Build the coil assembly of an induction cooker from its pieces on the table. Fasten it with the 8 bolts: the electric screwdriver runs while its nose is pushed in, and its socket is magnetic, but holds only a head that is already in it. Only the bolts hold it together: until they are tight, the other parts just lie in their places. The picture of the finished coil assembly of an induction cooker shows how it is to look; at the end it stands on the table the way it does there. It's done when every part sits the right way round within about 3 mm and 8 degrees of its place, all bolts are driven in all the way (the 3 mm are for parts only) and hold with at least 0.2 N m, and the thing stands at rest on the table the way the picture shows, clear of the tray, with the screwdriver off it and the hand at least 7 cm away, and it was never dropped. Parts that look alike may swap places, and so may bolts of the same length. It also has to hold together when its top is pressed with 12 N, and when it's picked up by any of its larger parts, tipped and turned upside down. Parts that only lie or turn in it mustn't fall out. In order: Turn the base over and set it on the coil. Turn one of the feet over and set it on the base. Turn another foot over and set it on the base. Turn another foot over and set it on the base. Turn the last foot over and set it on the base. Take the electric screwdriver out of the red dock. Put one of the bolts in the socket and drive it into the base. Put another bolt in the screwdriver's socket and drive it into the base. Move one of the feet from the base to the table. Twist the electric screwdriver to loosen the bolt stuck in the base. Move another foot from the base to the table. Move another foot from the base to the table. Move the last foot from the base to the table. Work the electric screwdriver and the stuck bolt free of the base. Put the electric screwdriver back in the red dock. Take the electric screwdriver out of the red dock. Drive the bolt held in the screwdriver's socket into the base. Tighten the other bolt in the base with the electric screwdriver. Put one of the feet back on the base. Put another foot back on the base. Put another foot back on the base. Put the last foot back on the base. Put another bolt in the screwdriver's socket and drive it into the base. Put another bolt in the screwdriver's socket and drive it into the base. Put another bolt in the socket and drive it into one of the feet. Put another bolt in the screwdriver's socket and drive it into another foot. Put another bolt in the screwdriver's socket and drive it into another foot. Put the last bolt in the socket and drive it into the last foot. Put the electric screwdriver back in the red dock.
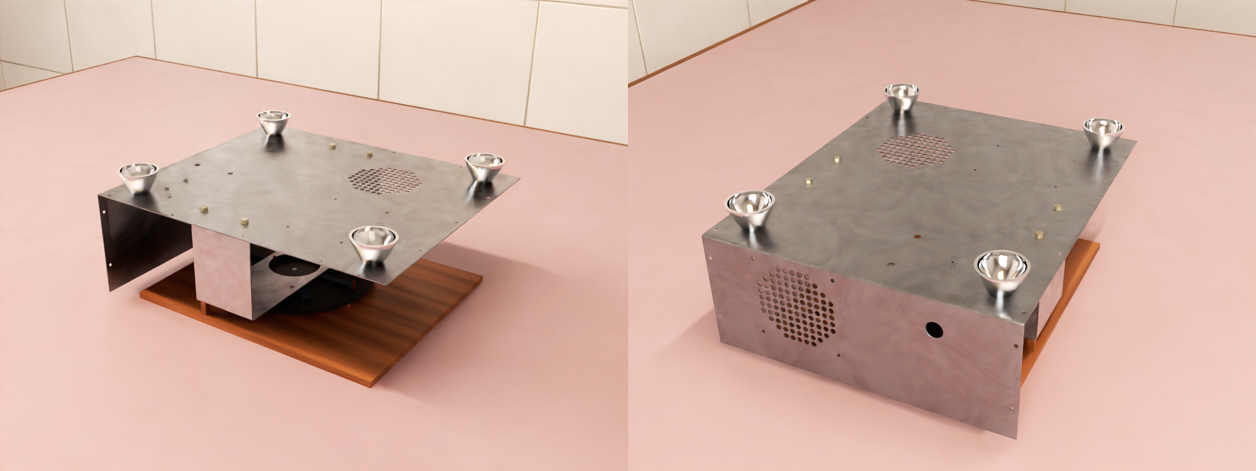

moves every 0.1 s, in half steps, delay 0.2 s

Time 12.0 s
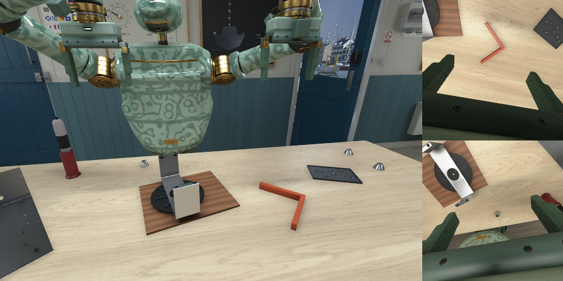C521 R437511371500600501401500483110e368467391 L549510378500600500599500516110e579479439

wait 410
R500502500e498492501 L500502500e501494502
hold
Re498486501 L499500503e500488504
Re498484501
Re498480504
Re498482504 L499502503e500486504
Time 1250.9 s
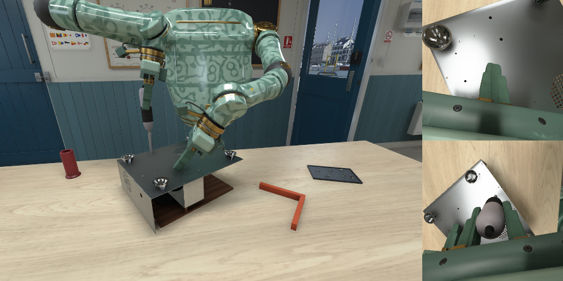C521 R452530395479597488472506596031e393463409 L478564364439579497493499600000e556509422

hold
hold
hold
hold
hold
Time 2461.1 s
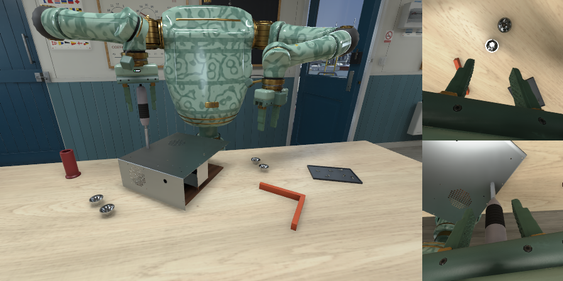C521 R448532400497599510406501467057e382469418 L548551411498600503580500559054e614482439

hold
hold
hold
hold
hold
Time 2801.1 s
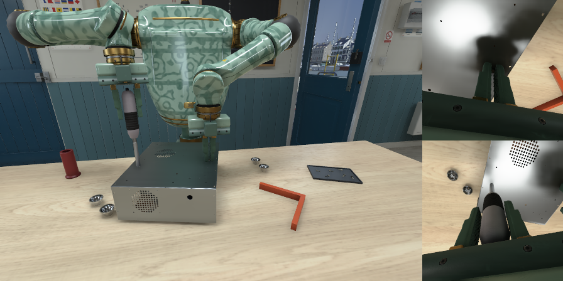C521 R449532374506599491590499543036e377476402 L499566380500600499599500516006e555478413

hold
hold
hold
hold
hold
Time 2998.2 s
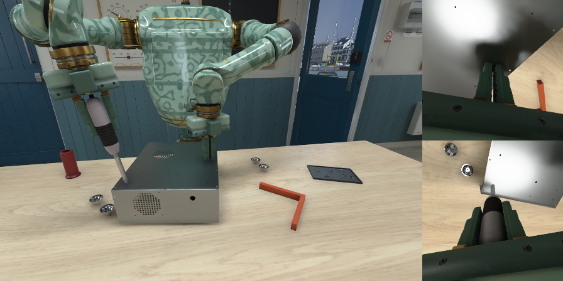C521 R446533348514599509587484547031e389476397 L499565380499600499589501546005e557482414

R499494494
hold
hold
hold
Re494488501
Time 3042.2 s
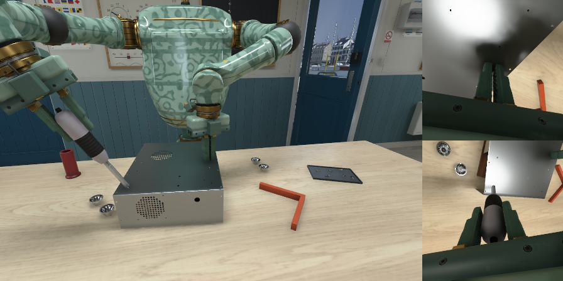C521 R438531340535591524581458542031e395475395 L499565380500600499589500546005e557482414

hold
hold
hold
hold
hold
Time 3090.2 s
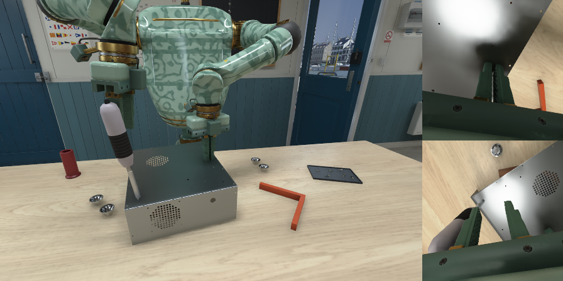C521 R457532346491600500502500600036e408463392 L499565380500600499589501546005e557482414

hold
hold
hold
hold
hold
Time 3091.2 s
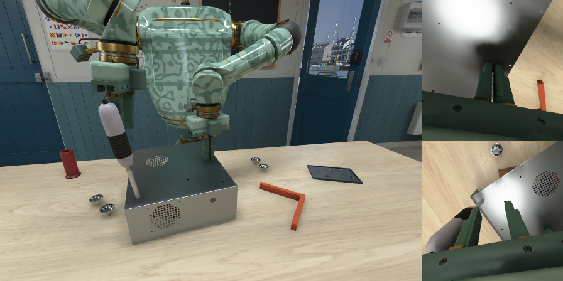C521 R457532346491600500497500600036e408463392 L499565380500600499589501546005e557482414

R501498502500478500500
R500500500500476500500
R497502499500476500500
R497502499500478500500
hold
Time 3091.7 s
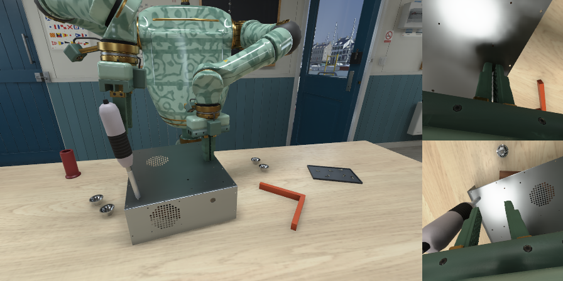C521 R457532347491600498475500597036e406462393 L499565380500600499589501546005e557482414

R501500497502496499500
R501500497
hold
hold
hold
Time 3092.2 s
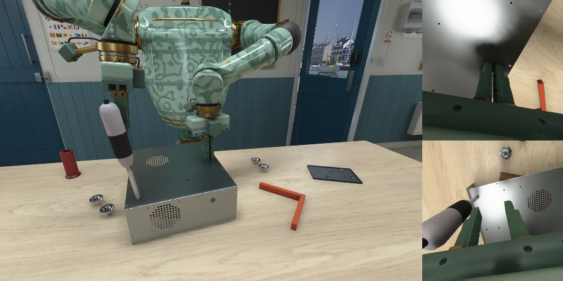C521 R456532347492600497467500595036e406461393 L499565380500600499589501546005e557482414

hold
hold
hold
hold
hold
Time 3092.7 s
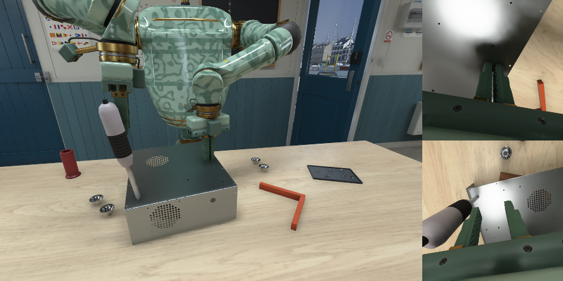C521 R456532347492600497468500595036e406461393 L499565380500600499589501546005e557482414

R500502500501496502500
R500502500499486503500
R500500500498478501500
R500500500500478500500
R499500498500478500500
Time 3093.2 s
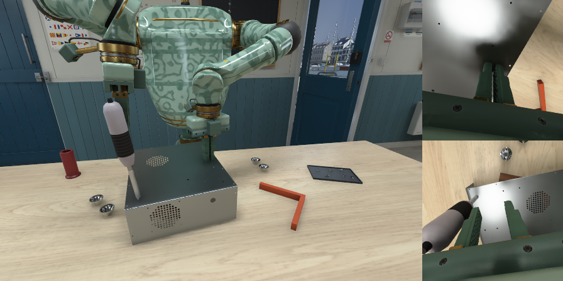C521 R456532347491600496459500591036e405461393 L499565380500600499589501546005e557482414

R499500498500478500500
R498502501500478500500
R498502501500478500500
R499500498500482500500
R499500498
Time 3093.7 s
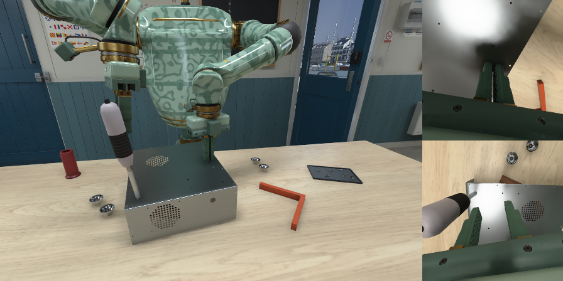C521 R456532348492600494442500581036e404460393 L499565380500600499589501546005e557482414

hold
hold
hold
hold
hold
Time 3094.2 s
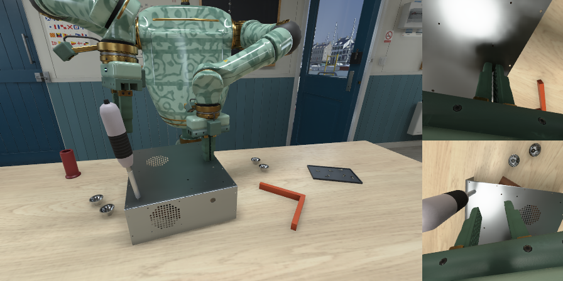C521 R456532348493600494437500578036e403460393 L499565380500600499589501546005e557482414

hold
hold
hold
hold
hold
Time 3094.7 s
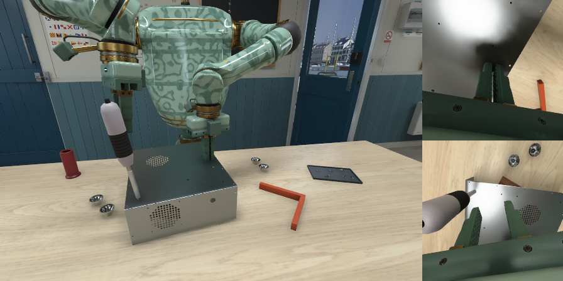C521 R456532348493600494437500578036e403460393 L499565380500600499589501546005e557482414

R502502499503490501500
R500502500503480501500
R499502498500478500500
R497500499500478500500
R498500501500478500500
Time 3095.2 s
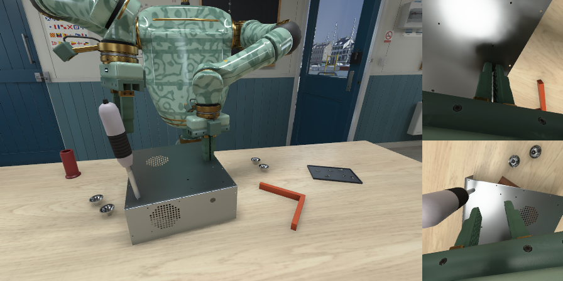C521 R456532348493600494430499572036e403460393 L499565380500600499589501546005e557482414

R500500500500478500500
R499502498500478500500
R500502500502478499500
R500502500502486499500
hold
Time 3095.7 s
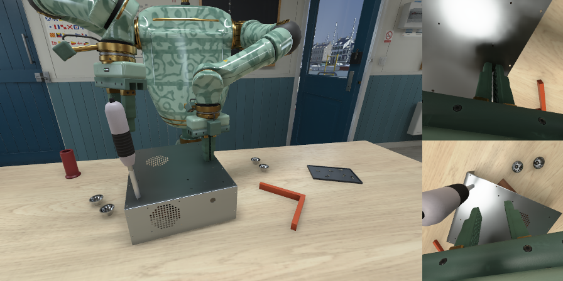C521 R455532349495600492415500553036e401459394 L499565380500600499589501546005e557482414

hold
hold
hold
hold
hold
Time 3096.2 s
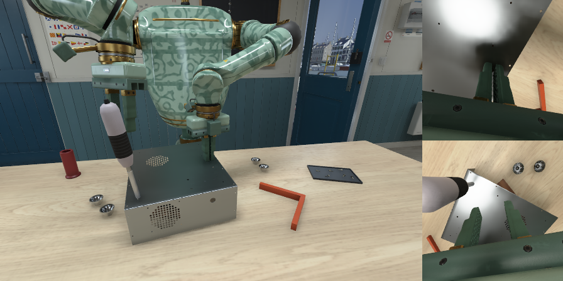C521 R455532349495600493414500552036e401459394 L499565380500600499589501546005e557482414

hold
hold
hold
hold
R499500498500496500500
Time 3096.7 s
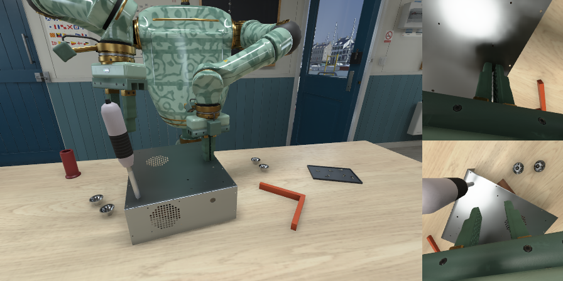C521 R455532349495600493414500552036e401459394 L499565380500600499589501546005e557482414

R499500498500486500500
R497502499500480500500
R497502499500478500500
R497500499500478500500
R499500498500478500500
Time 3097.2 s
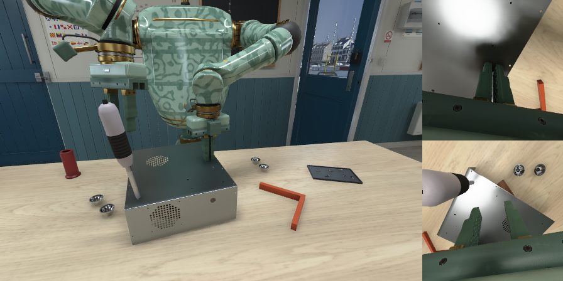C521 R455532349497600492408500540036e400459394 L499565380500600499589501546005e557482414

R499502498500478500500
R497502499501476502500
R497500499501482502500
R500500500500492500500
hold
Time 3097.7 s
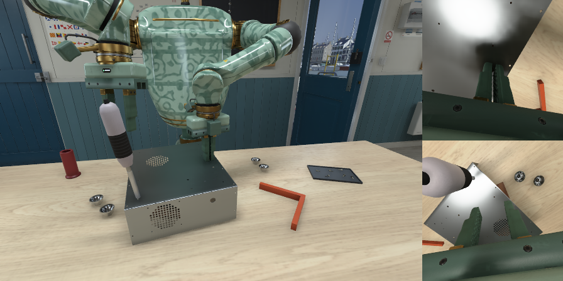C521 R454532349498600491402500520036e398458394 L499565380500600499589501546005e557482414

R501502497
hold
hold
hold
hold
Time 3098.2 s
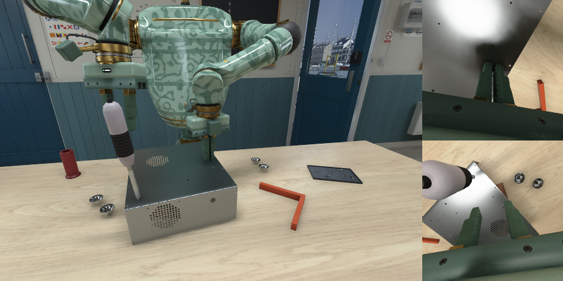C521 R454532349498600491402500519036e398458394 L499565380500600499589501546005e557482414

hold
hold
hold
R501500497500498500500
R499500498500488500500
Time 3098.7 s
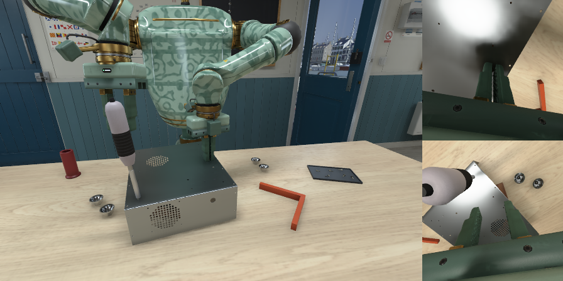C521 R454532349498600491402500519036e398458394 L499565380500600499589501546005e557482414

R497500499500480500500
R499502498500478500500
R499502498500478500500
R499500498500478500500
R498500497500478500500
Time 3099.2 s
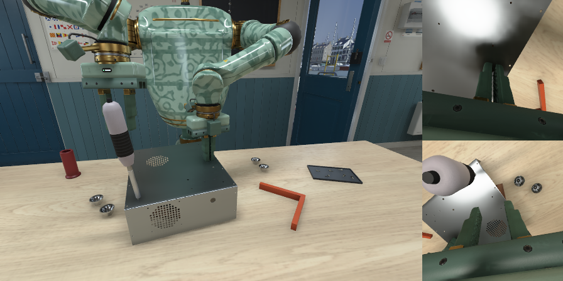C521 R454532349500600490400500505036e397458395 L499565380500600499589501546005e557482414

R496502498500478500500
R496502498502480499500
R499500498502488499500
hold
hold
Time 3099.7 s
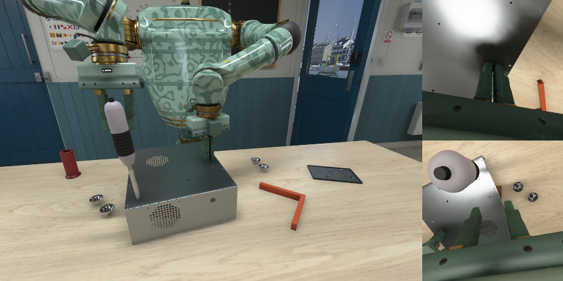C521 R453532349502600491401501485036e396458395 L499565380500600499589501546005e557482414

hold
hold
hold
hold
hold
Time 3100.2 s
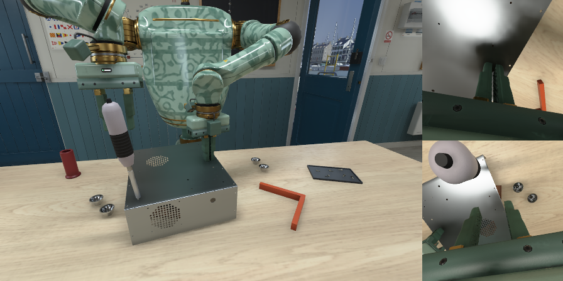C521 R453532349502600491401501484036e396458395 L499565380500600499589501546005e557482414

hold
hold
hold
hold
hold
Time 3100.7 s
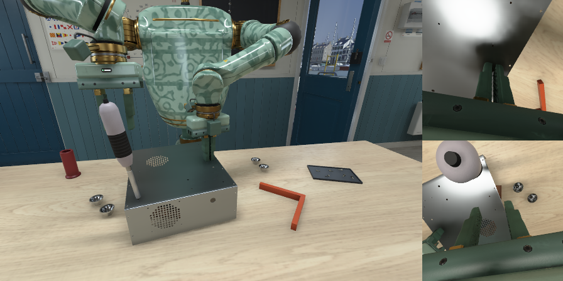C521 R453532349502600491401501484036e396458395 L499565380500600499589501546005e557482414

hold
hold
hold
hold
hold
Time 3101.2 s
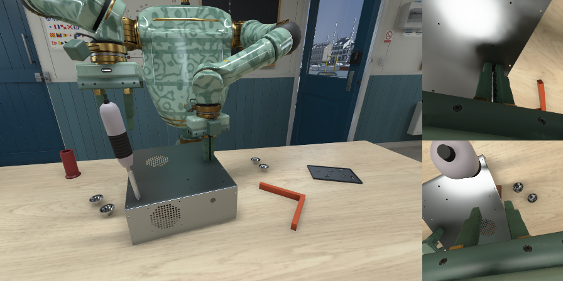C521 R453532349502600491401501484036e396458395 L499565380500600499589501546005e557482414

hold
hold
hold
hold
hold
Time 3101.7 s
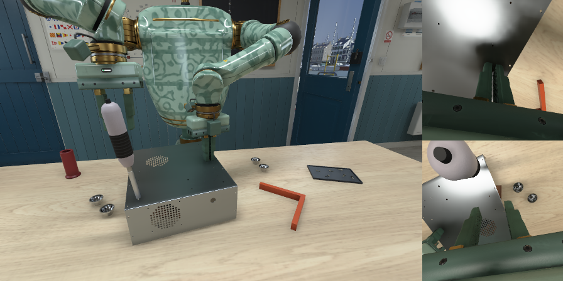C521 R453532349502600491401501484036e396458395 L499565380500600499589500546005e557482414

hold
hold
hold
hold
hold
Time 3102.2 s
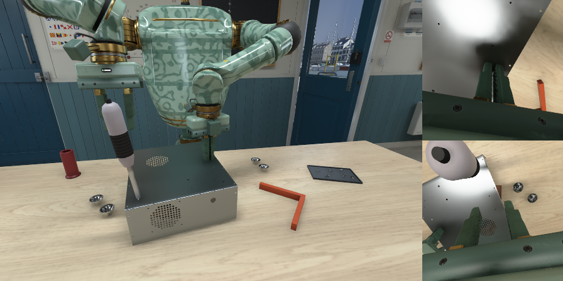C521 R453532349502600491401501484036e396458395 L499565380500600499589500546005e557482414

hold
hold
hold
hold
hold
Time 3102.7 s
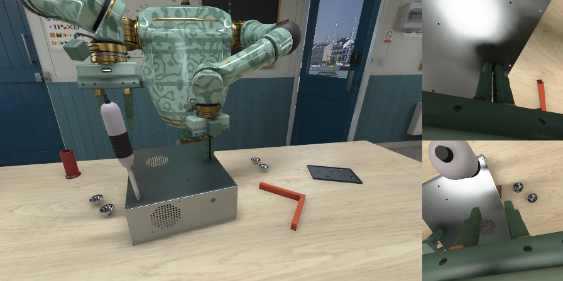C521 R453532349502600491401501484036e396458395 L499565380500600499589501546005e557482414

hold
hold
hold
hold
hold
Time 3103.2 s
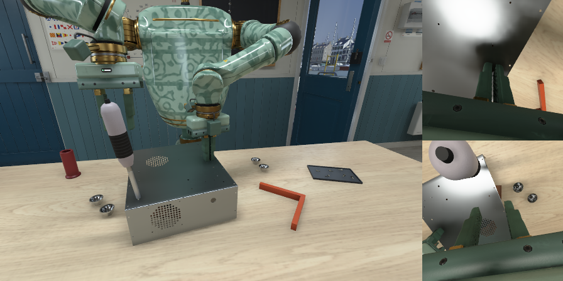C521 R453532349502600491401501484036e396458395 L499565380500600499589500546005e557482414

hold
hold
hold
hold
hold
